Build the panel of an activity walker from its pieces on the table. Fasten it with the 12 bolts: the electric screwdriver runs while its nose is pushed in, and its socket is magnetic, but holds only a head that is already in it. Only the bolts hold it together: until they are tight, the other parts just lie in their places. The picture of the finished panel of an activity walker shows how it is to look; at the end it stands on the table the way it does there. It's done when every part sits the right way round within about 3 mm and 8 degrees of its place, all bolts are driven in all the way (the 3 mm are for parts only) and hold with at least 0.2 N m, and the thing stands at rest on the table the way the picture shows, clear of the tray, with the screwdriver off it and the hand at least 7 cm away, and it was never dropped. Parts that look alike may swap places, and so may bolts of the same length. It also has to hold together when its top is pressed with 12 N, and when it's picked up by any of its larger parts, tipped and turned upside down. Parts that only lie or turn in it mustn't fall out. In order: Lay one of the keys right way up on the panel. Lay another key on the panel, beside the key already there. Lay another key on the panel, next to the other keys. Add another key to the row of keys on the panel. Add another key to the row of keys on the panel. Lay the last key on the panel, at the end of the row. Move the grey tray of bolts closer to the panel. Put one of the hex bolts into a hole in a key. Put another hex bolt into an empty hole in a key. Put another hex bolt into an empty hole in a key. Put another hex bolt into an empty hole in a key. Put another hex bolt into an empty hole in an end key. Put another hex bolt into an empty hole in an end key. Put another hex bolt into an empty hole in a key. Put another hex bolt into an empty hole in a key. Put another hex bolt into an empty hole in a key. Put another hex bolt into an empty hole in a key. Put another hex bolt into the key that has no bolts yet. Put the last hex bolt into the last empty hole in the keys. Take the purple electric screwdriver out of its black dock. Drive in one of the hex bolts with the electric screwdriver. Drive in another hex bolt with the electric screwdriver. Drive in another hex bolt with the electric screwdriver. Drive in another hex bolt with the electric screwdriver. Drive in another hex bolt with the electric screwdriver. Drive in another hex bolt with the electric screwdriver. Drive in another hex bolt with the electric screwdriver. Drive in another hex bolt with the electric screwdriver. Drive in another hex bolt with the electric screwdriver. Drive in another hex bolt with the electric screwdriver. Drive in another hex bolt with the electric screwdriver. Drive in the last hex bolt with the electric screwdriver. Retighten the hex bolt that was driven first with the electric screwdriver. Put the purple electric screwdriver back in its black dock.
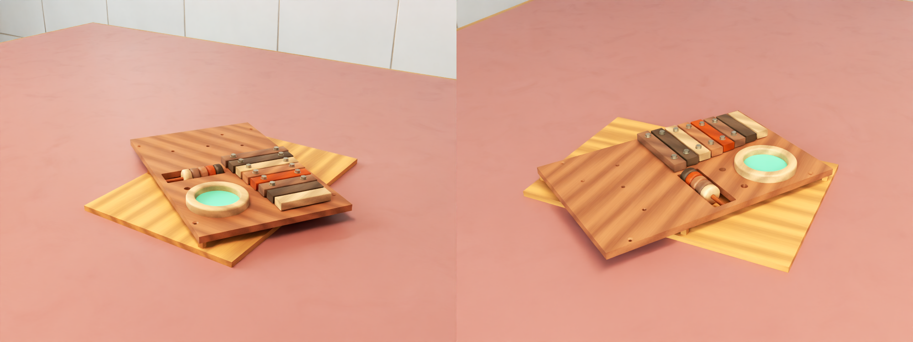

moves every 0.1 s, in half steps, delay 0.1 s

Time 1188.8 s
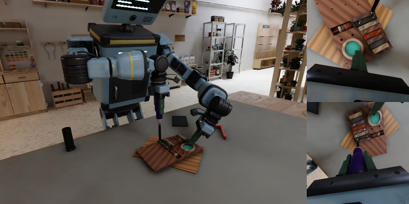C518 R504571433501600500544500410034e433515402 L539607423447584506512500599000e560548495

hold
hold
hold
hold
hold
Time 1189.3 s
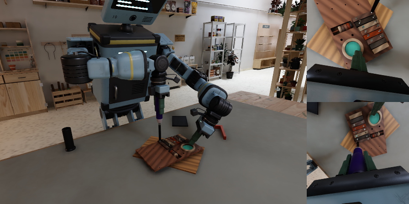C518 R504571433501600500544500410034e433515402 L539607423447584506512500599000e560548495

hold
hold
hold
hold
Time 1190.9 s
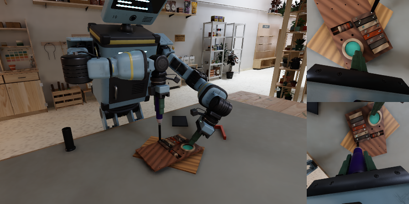C518 R504571433501600500544500410034e433515402 L539607423447584506512500599000e560548495

hold
hold
hold
hold
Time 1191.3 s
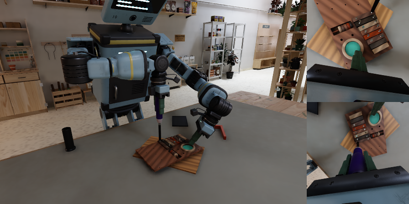C518 R504571433501600500544500410034e433515402 L539607423447584506512500599000e560548495

hold
R502498499
hold
hold
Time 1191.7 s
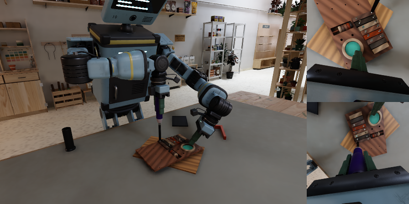C518 R504571433501600500544500410034e433515402 L539607423447584506512500599000e560548495

R499498498
hold
R500500497
hold
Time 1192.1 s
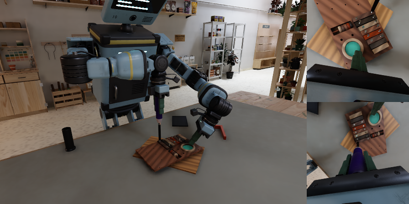C518 R504570433501600500544499410034e433515402 L539607423447584506512500599000e560548495

hold
R502502499
hold
hold
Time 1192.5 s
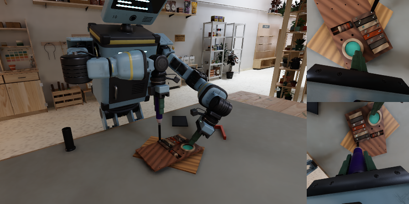C518 R504570432501600500544500410034e433515402 L539607423447585506512500599000e560548495

R500504500500496500500
R502504499500484500500
R502500499500500500500
hold
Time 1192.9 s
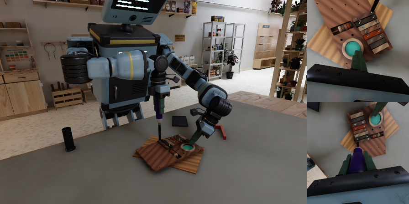C518 R504570433501600500546499411034e433515402 L539607423447584506512500599000e560548495

hold
hold
hold
hold
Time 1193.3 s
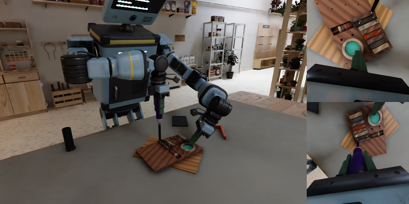C518 R504570433501600500545499410034e433515402 L539607423447584506512500599000e560548495

hold
hold
hold
hold
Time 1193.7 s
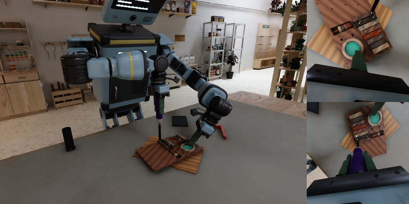C518 R504571433501600500545499410034e433515402 L539607423447584506512500599000e560548495

hold
hold
hold
hold
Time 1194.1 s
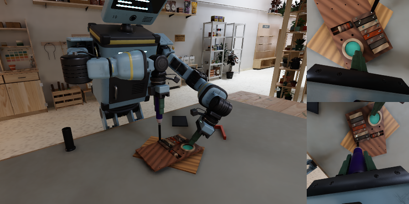C518 R504571433501600500545499410034e433515402 L539607423447584506512500599000e560548495

hold
hold
hold
hold
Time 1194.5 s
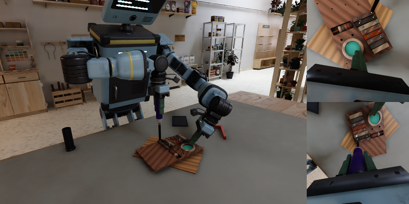C518 R504570433501600500545499410034e433515402 L539607423447584506512500599000e560548495

hold
hold
hold
hold
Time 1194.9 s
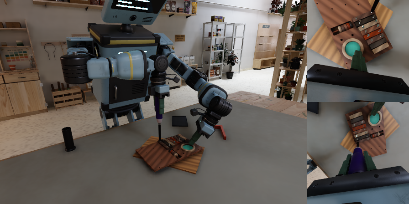C518 R504570433501600500545499410034e433515402 L539607423447584506512500599000e560548495

hold
hold
hold
hold
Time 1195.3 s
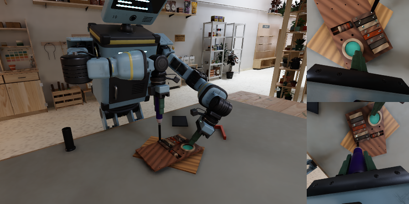C518 R504570433501600500545499410034e433515402 L539607423447584506512500599000e560548495

hold
hold
hold
hold
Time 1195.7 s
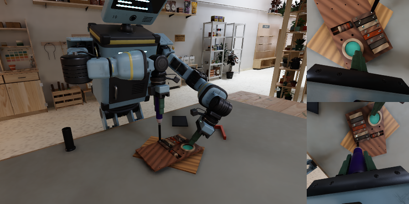C518 R504570433501600500545499410034e433515402 L539607423447584506512500599000e560548495

hold
hold
hold
hold
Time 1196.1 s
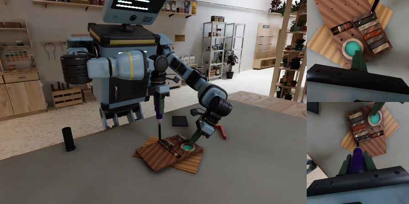C518 R504570433501600500545499410034e433515402 L539607423447584506512500599000e560548495

hold
R500498497
hold
hold
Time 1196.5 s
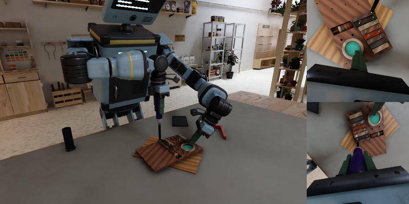C518 R504570432501600500545499410034e433515402 L539607423447584506512500599000e560548495

R500500497
R502502499
R502502499
hold
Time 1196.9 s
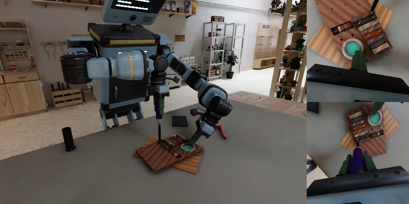C518 R504570432501600500545499410034e433515402 L539607423447585506512500599000e560548495

R502504499
R502504499500492500500
R502500499500500500500
R502502499
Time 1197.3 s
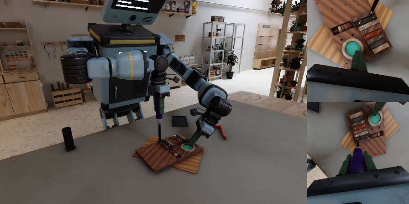C518 R504570432501600500546499411034e433515402 L539607423447584506512500599000e560548495

hold
hold
hold
hold
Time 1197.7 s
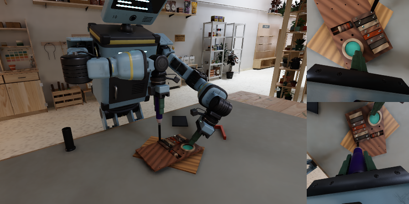C518 R504570432501600500545499410034e433515402 L539607423447585506512500599000e560548495

hold
hold
hold
hold
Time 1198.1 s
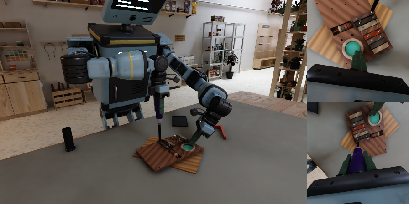C518 R504570432501600499545499410034e433515402 L539607423447585506512500599000e560548495

hold
hold
hold
hold
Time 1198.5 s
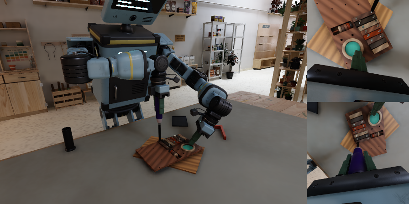C518 R504570432501600499545499410034e433515402 L539607423447585506512500599000e560548495

hold
hold
hold
hold
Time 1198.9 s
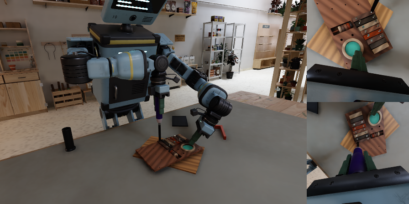C518 R504570432501600499545499410034e433515402 L539607423447585506512500599000e560548495

hold
hold
hold
hold
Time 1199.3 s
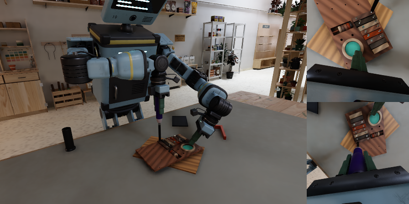C518 R504570432501600499545499410034e433515402 L539607423447585506512500599000e560548495

hold
hold
hold
hold
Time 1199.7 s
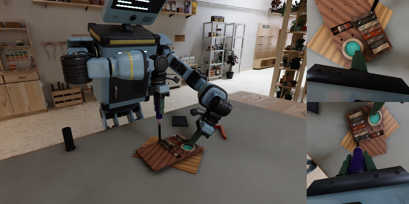C518 R504570432501600499545499410034e433515402 L539607423447585506512500599000e560548495

hold
hold
hold
hold
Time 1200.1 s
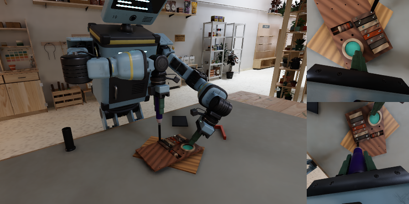C518 R504570432501600499545499410034e433515402 L539607423447585506512500599000e560548495

hold
hold
hold
hold
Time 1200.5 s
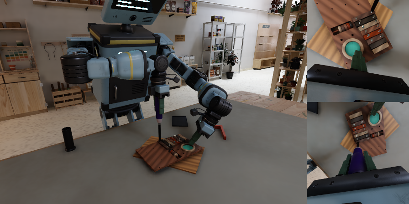C518 R504570432501600499545499410034e433515402 L539607423447585506512500599000e560548495

hold
R500498497
R498498494
R494496489
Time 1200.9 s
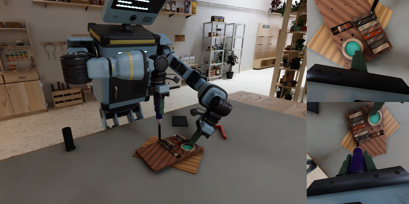C518 R504570432500600500545499410034e433515402 L539607423447584506512500599000e560548496

R493496485
R495498484
R499498488
hold
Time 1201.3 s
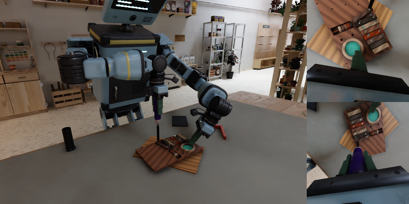C518 R502570430500600500545500410034e431515401 L539607423447585506512500599000e560548496

hold
hold
hold
hold
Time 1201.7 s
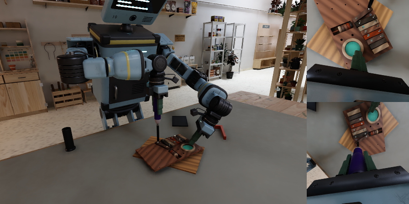C518 R502570430500600500545500410034e431514401 L539607423447585506512500599000e560548496

hold
hold
hold
hold
